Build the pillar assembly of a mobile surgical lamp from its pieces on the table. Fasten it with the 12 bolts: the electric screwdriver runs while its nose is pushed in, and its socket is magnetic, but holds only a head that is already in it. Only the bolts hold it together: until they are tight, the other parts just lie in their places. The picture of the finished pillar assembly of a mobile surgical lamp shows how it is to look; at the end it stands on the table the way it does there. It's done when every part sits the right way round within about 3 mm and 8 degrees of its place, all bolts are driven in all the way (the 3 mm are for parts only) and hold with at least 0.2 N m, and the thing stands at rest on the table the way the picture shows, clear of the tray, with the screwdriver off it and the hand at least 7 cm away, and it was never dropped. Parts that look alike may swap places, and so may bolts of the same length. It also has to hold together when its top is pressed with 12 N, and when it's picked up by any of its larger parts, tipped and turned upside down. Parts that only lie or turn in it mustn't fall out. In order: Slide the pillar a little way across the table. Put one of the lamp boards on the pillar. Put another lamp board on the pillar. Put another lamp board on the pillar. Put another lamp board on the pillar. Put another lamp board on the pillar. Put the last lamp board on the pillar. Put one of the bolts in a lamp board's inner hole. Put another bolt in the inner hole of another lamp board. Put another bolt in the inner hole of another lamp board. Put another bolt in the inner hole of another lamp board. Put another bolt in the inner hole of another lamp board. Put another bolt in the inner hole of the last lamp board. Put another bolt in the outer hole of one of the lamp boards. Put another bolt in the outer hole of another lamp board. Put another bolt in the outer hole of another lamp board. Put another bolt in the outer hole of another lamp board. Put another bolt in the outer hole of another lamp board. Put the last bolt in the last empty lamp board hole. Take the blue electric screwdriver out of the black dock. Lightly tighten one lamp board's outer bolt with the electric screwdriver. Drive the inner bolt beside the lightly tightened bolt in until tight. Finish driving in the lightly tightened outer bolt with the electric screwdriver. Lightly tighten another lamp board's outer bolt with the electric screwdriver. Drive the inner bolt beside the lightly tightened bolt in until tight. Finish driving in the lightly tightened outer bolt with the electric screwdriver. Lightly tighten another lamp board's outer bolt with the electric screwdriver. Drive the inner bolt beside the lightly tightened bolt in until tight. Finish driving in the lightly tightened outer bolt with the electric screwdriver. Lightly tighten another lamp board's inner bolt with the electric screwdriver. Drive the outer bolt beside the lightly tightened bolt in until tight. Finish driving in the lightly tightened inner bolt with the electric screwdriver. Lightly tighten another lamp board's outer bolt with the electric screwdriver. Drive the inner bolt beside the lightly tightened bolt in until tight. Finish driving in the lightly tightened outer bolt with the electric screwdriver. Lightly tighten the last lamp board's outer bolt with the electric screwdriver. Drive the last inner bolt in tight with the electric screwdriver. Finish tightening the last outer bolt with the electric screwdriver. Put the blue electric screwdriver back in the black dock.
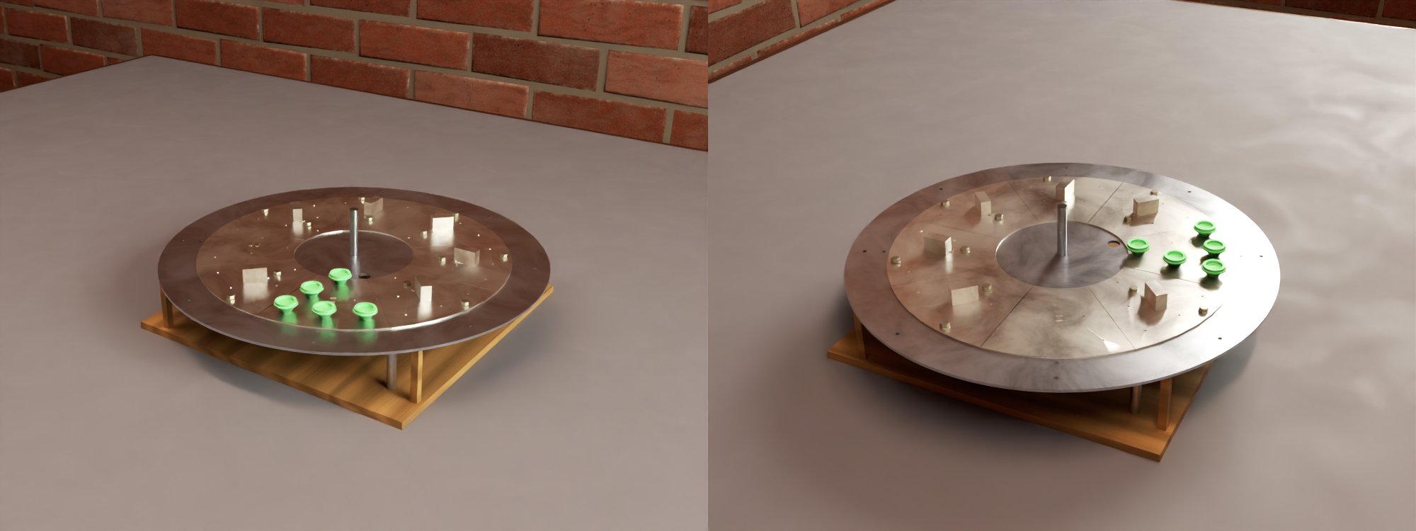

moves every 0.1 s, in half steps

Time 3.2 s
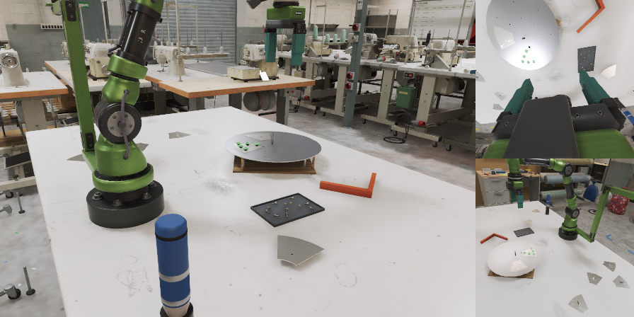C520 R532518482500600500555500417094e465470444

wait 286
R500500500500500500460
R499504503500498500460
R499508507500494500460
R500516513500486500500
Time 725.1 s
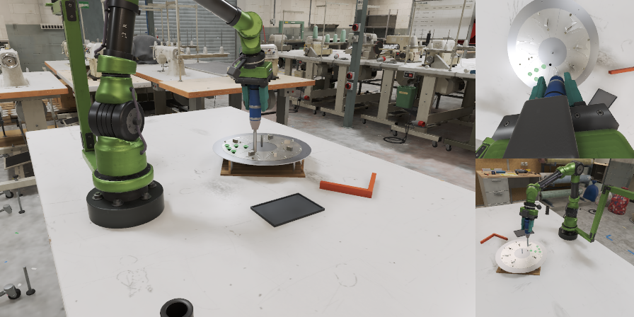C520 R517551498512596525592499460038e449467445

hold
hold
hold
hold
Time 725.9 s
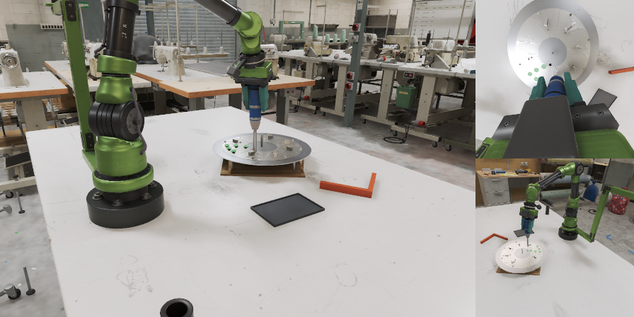C520 R517551498512596525592499460038e449467445

hold
hold
hold
hold
hold
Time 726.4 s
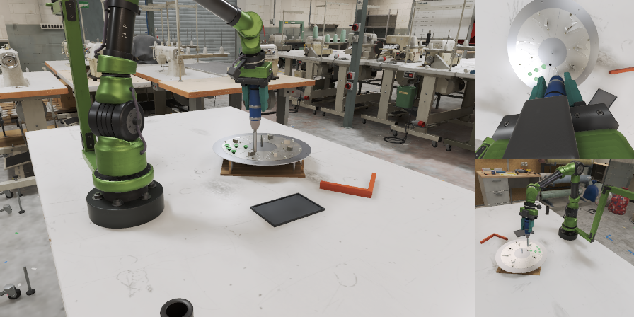C520 R517551498512596525592499460038e449467445

hold
hold
hold
hold
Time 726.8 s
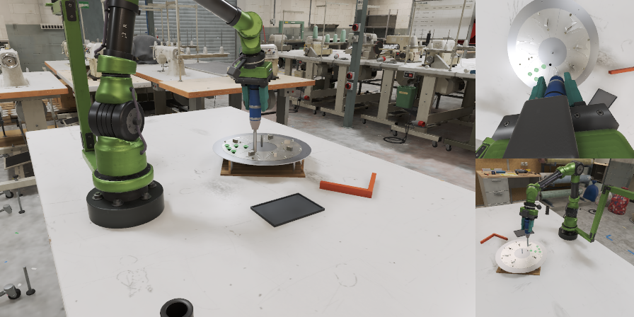C520 R517551498512596525592499460038e449467445

hold
hold
hold
R498502501
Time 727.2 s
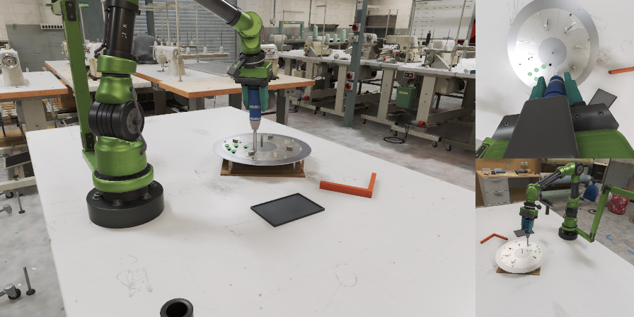C520 R517551498512596525592499460038e449467445

R498498501
R497496499
R497498499
R499498498
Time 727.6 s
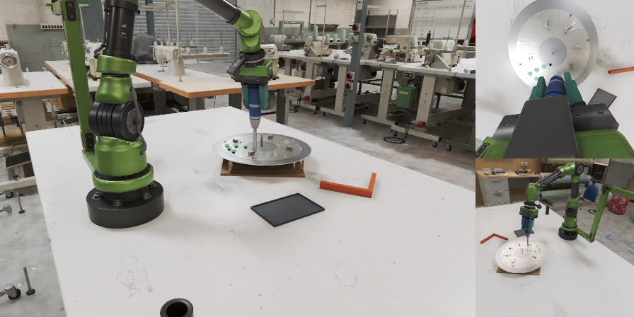C520 R517550498512596525592499460038e449467444

R499498498
hold
R500498500
hold
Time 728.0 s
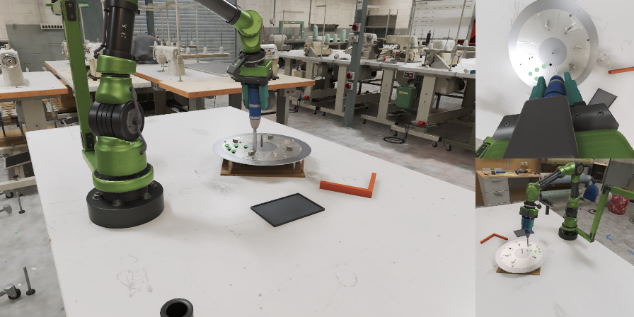C520 R517550498511596526592500460038e449467444

R499498503
hold
R498498501
hold
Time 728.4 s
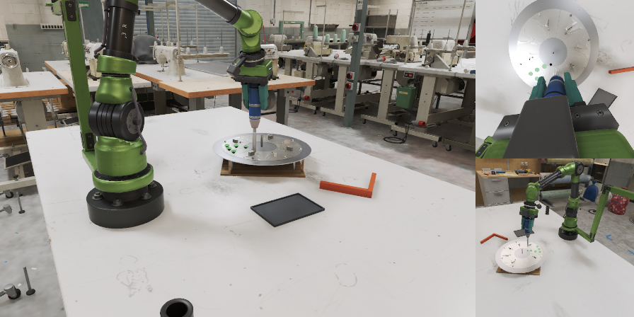C520 R517550499511596525592500460038e449467445

R500500500
R502500499
hold
hold
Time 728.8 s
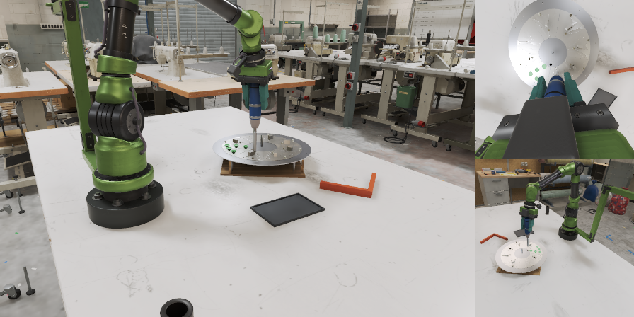C520 R517550499511596525592500460038e449467445

R499500498
hold
hold
hold
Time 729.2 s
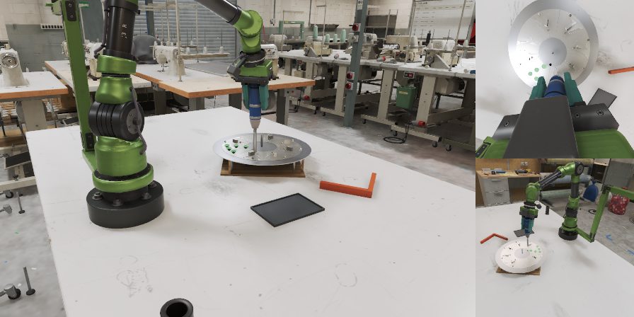C520 R517550498512596526592500460038e449467444

hold
hold
hold
hold
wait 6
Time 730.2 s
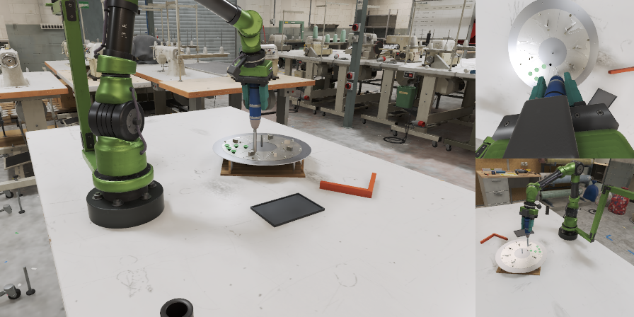C520 R517550498512596526592500460038e449467444

R498498501
R496498500
hold
hold
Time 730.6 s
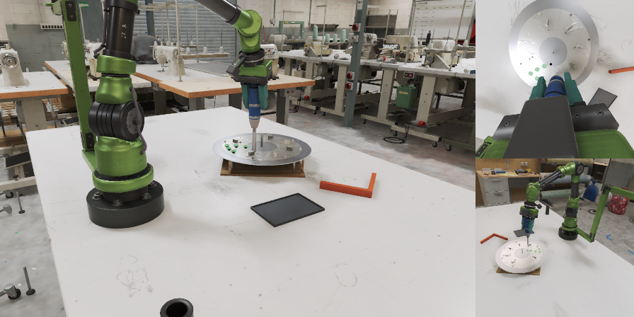C520 R517550498511596525592500460038e449467444

R500500500
R500502500
R500506500
R500508500
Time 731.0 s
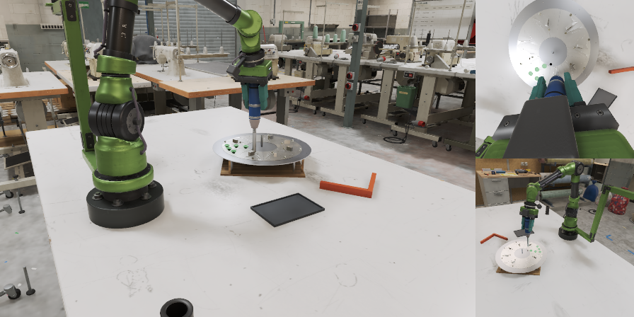C520 R517550498511596525592500460038e449467444

R500510500
R500510500
hold
R500508500
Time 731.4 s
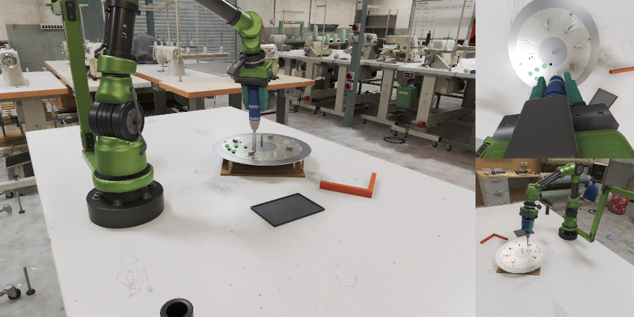C520 R517551498511596525592500460038e449467445

hold
hold
hold
hold
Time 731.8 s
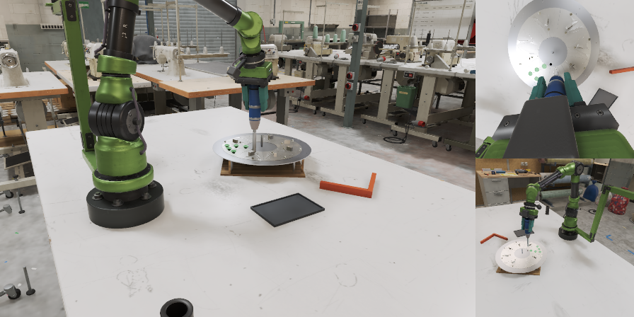C520 R517551498511596525592500460038e449467445

hold
hold
hold
hold
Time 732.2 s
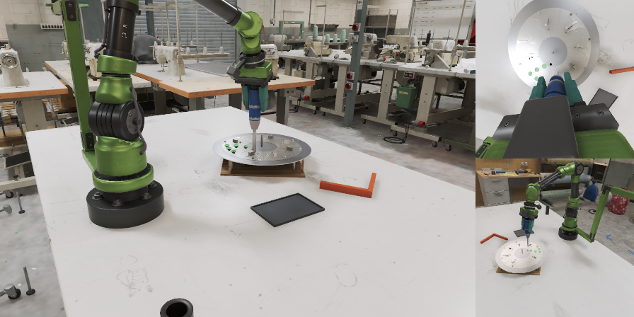C520 R517551498511596525592500460038e449467445

hold
hold
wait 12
R500502500
R501498502
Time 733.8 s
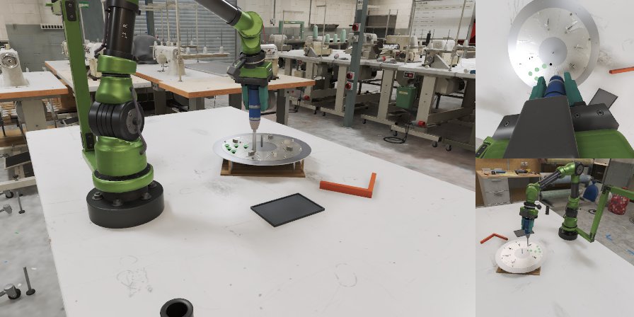C520 R517551498511596525592500460038e449467445

R500496500
R500496500
hold
hold
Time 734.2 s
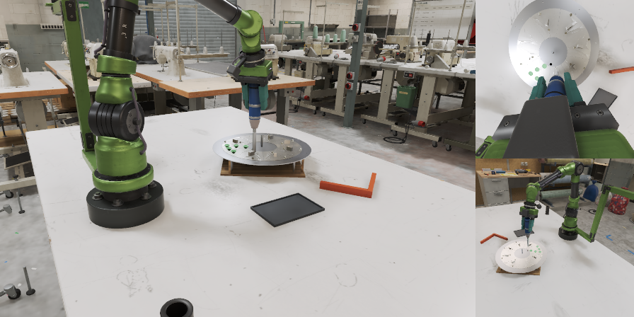C520 R517550498511596525592500460038e449467445

hold
R503496501
hold
R501498502
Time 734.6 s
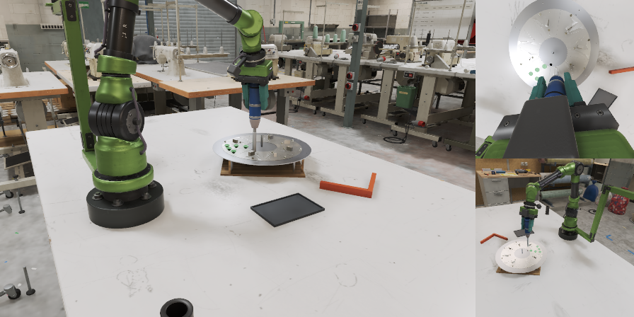C520 R517550499511596525592500460038e449467445

R498500501
hold
R499498498
hold
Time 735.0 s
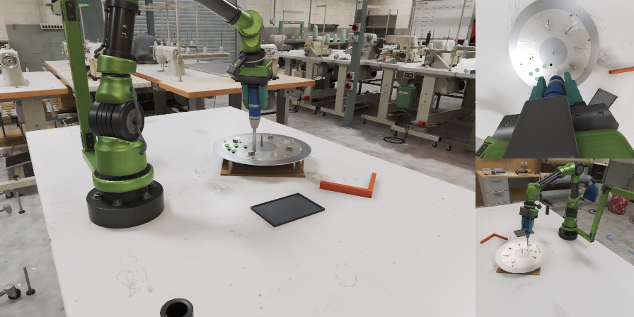C520 R517550499511596525592500460038e449467445

hold
hold
hold
R501500497
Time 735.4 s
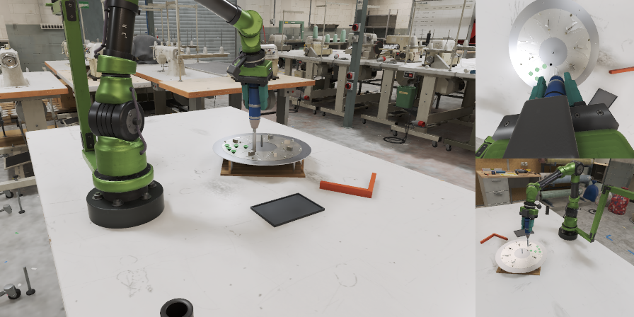C520 R517550499511596525592500460038e449467445

hold
hold
R500500500
hold
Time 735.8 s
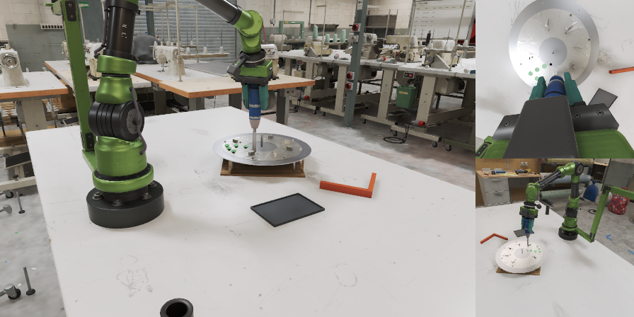C520 R517550498511596526592500460038e449467444

hold
hold
hold
hold
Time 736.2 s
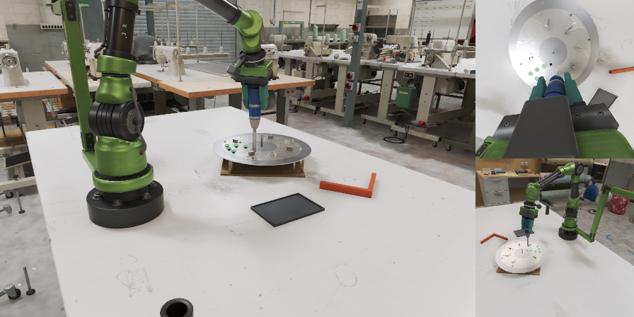C520 R517550498511596526592500460038e449467445

hold
hold
hold
hold
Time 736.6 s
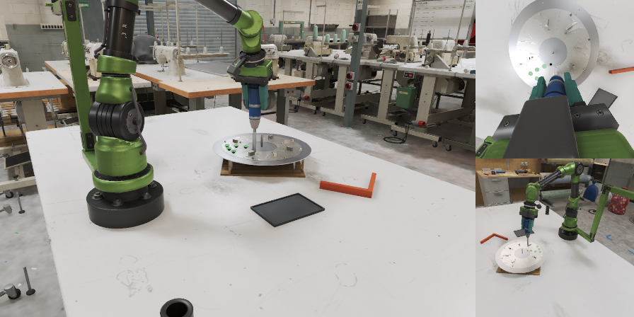C520 R517550498511596526592500460038e449467445

hold
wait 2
R500502500
R500504500
R500506500
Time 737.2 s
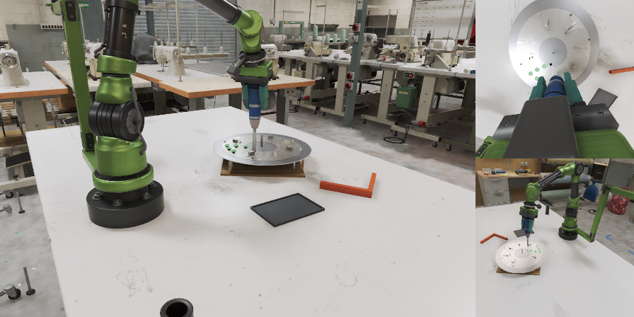C520 R517550498511596526592500460038e449467445

R500508500
R500510500
R499510498
hold
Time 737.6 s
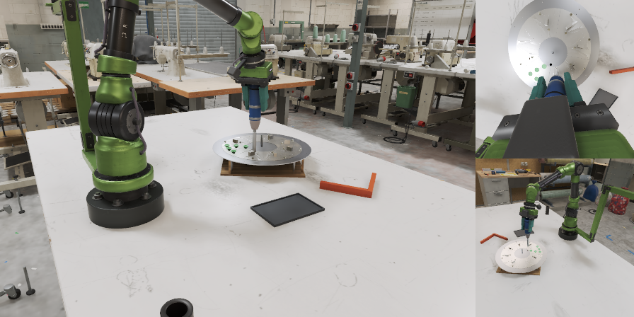C520 R517551498511596526592500460038e449467445

R498508501
hold
R500506500
hold
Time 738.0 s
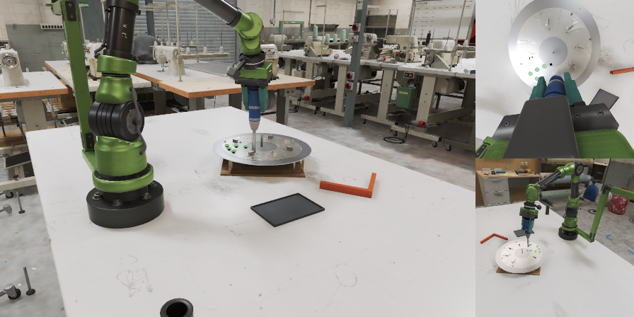C520 R517551498511596526592501460037e449467445

hold
hold
hold
hold
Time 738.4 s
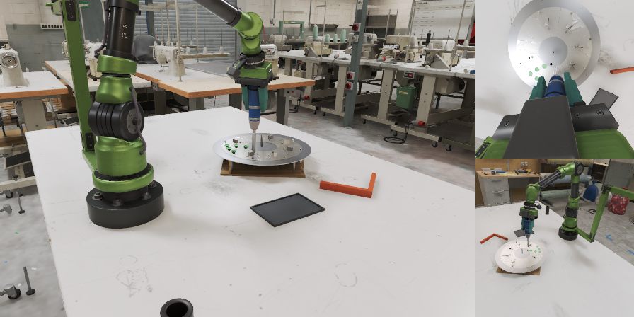C520 R517551498511596525592500460037e449467445

hold
hold
hold
hold
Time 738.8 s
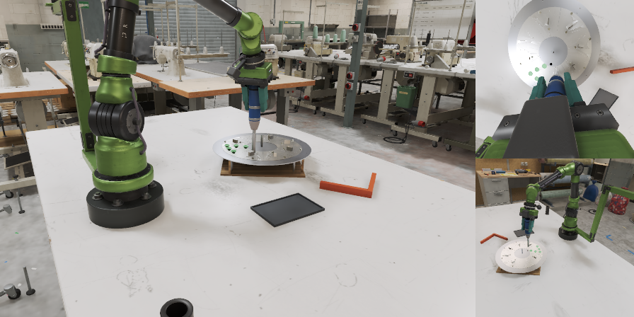C520 R517551498511596525592500460037e449467445

hold
hold
hold
hold
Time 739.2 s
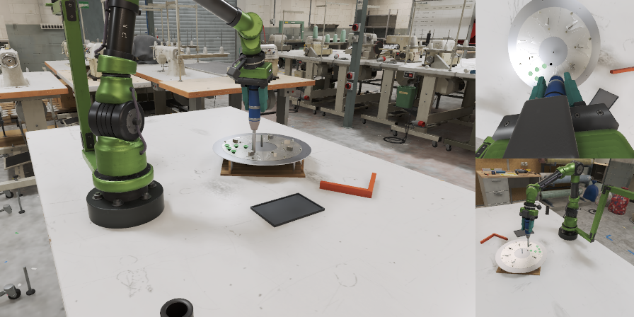C520 R517551498511596525592500460037e449467445

hold
hold
hold
hold
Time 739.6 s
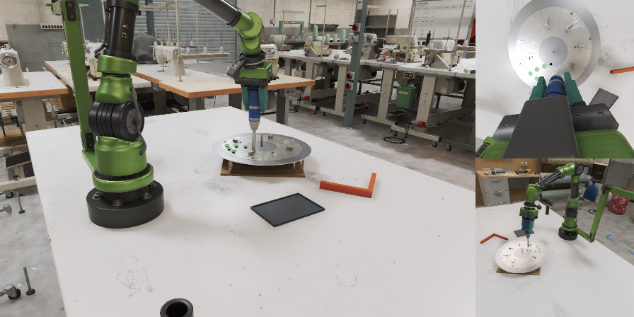C520 R517551498511596525592500460037e449467445

hold
hold
hold
R500506500
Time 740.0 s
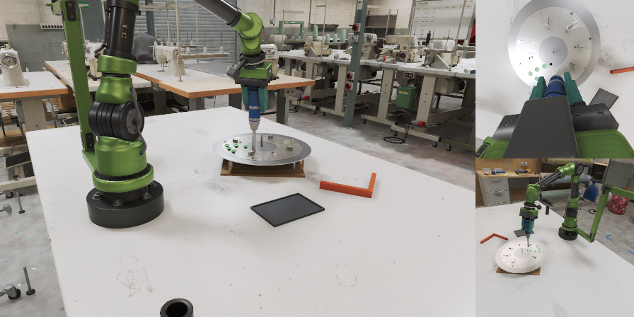C520 R517551498511596525592500460037e449467445

hold
R503506501
R503506501
R503508501
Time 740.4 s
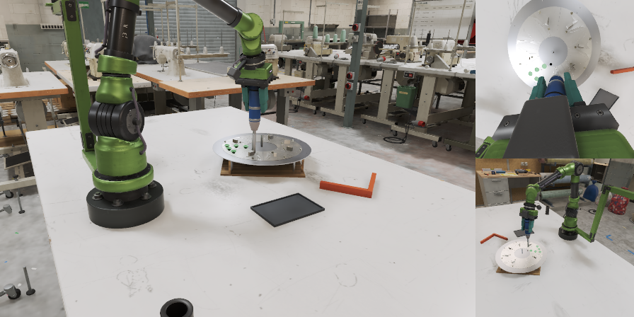C520 R517552498510596525592501460037e450467446

hold
hold
hold
hold
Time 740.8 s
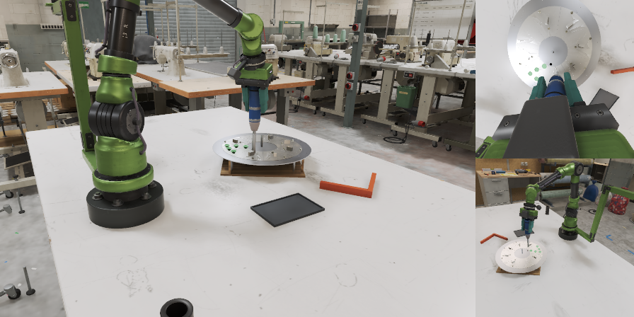C520 R517552498510596525592501460037e450467446

hold
hold
hold
hold
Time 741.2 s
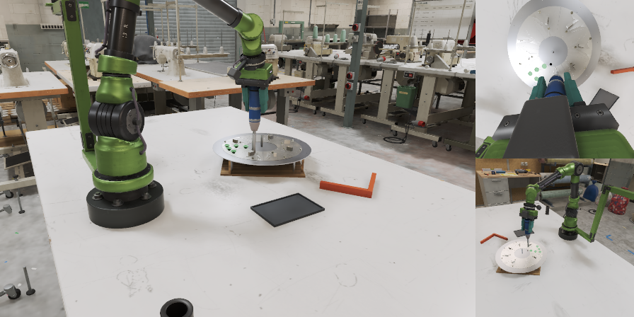C520 R517552498510596525592501460037e450467446

hold
hold
hold
hold
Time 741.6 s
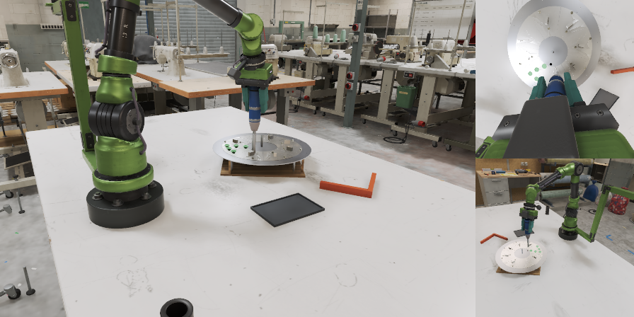C520 R517552498510596525592501460037e450467446

hold
hold
hold
hold
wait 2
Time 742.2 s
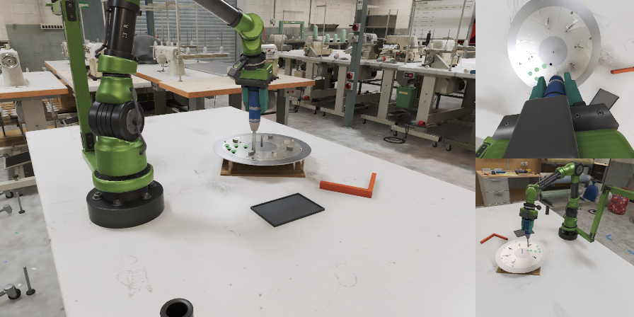C520 R517552498510596525592501460037e450467446

hold
hold
hold
hold
R501500502
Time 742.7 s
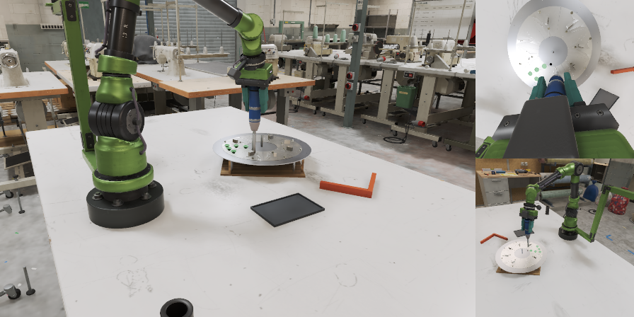C520 R517552498510596525592501460037e450467446

R501492502
R501492502
R503494501
R503492501
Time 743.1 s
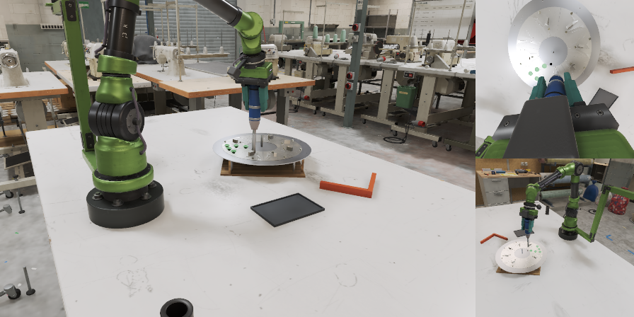C520 R517551499510596525592501460037e450467445

R503490501
hold
R500494500
hold
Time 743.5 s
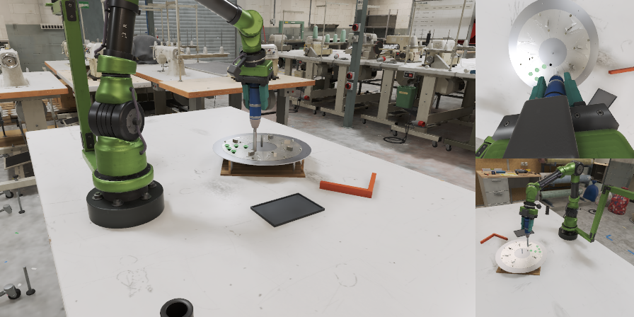C520 R517550499511596525592500460037e449467445

R500498500
hold
R501498497
hold
R497498499
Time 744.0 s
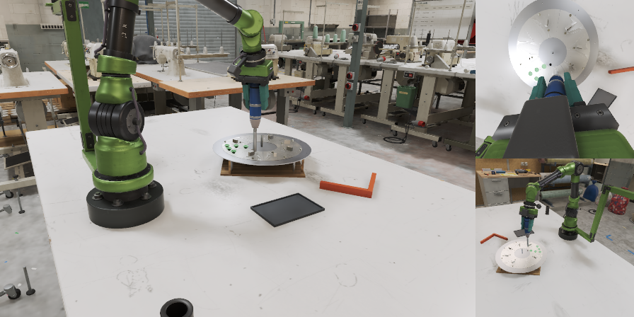C520 R517550498511596525592500460037e449467445

R498498501
R500496500
R502496499
R502496499
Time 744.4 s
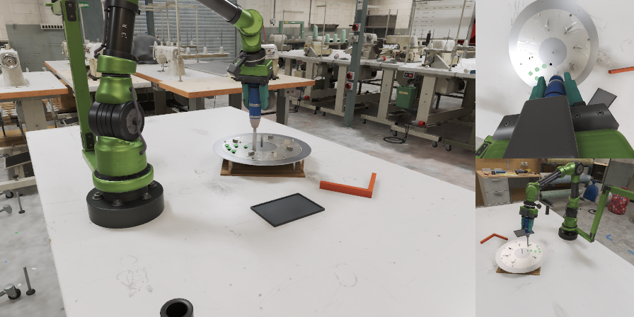C520 R517549498511596525592500460037e449467444

R500496500
hold
hold
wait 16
R500496500
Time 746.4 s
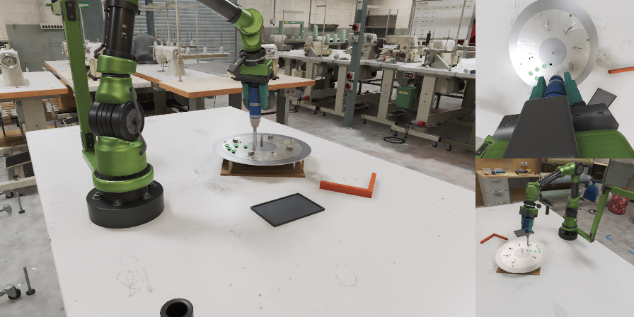C520 R517549498511596525592500460037e449467444

R500490500
R500486496
R499484480
R498486463
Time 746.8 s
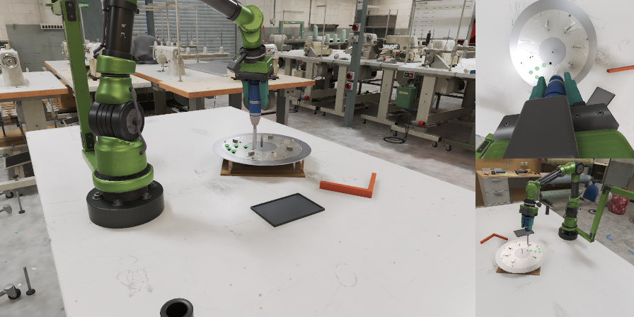C520 R517547497511596525592500460037e448466442

R496492451
R494500447
R497506462
R498510479
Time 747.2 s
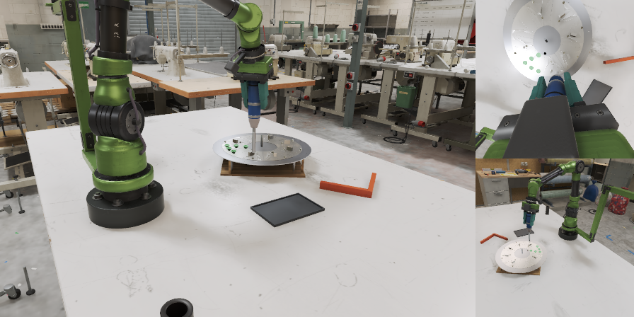C520 R516547487511596526592500460037e446465435

R500510491
R499508498
hold
R501502502
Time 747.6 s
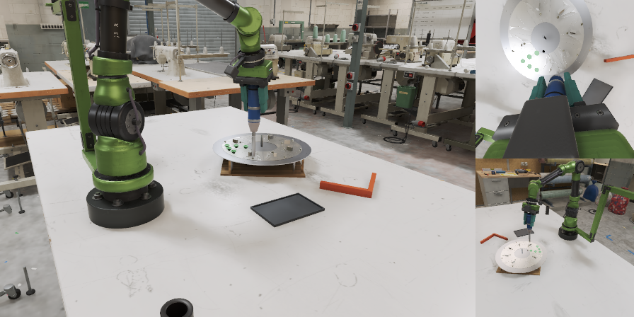C520 R516549486511596525592500460037e446465435

hold
R500498500
hold
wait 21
R500500500
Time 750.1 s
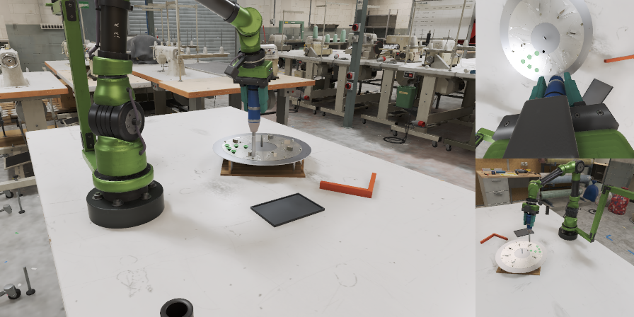C520 R516549486511596525592500460037e447465435

R500504500
R500506500
R500504500
R502506499
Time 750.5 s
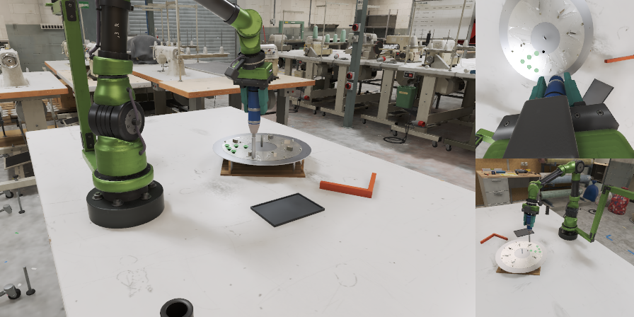C520 R516550486511596525592500460037e447465436

R499508498
R499510498
R499510498
R500510500
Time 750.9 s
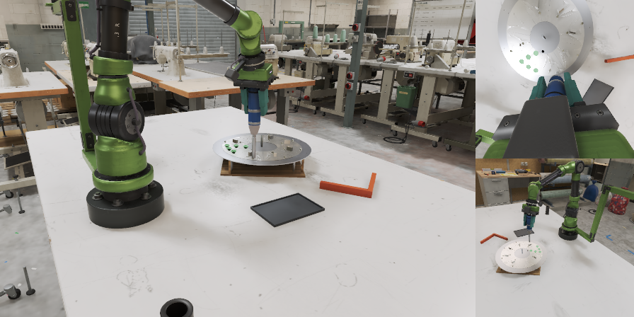C520 R516551486511596525592500460037e447466436

hold
R497508504
hold
R499508503
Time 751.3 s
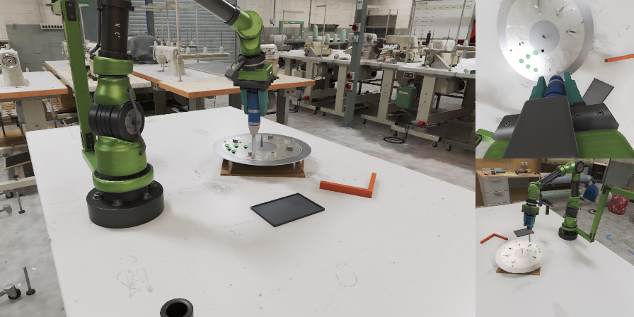C520 R516551486511596524592500460037e447466437

hold
hold
R499510503
hold
